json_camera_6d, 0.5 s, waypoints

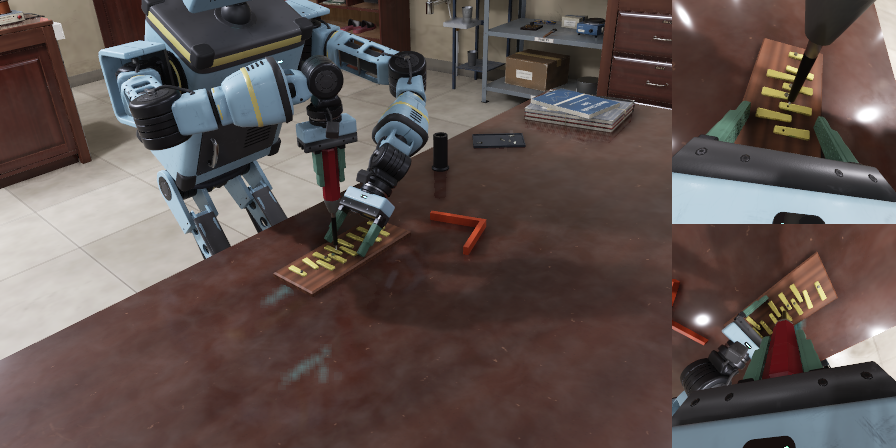R -11 -95 1284, 7 87 48, -92 25 -31, 33. L 22 42 1383, -49 86 -15, -71 -29 64, 90. Base. Camera 731, -8 -87 -48
{"right": {"position": [-0.011, -0.095, 1.284], "rotation": [0.395, 0.419, -0.817, -0.916, 0.252, -0.313], "gripper": 0.033}, "left": {"position": [0.022, 0.042, 1.383], "rotation": [-0.513, -0.417, -0.750, -0.708, -0.289, 0.645], "gripper": 0.090}, "base": [0.000, 0.000, 0.000]}

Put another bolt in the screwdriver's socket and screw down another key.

{"right": {"position": [-0.009, -0.091, 1.287], "rotation": [0.395, 0.420, -0.817, -0.916, 0.252, -0.313], "gripper": 0.000}, "left": {"position": [0.022, 0.047, 1.387], "rotation": [-0.515, -0.408, -0.754, -0.707, -0.294, 0.643], "gripper": 0.090}, "base": [0.000, 0.000, 0.000]}
